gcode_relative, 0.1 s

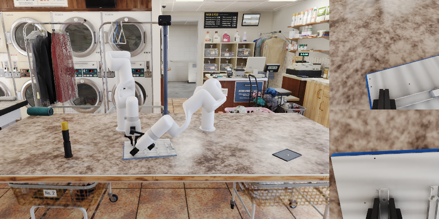R 376 -209 34, 0 0 -100, -11 99 0, 11. L 530 -185 39, -7 -71 -70, -99 11 -1, 0. Camera 1715 -6 627, -96 0 -27, 0 100 0

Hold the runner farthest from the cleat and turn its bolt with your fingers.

T1 G91 G1 X0.0 Y0.0 Z0.0 A0.0 B0.0 C0.0 S0.1
T2 G91 G1 X-0.3 Y-0.4 Z-0.5 A0.1 B0.1 C2.5 S0.0
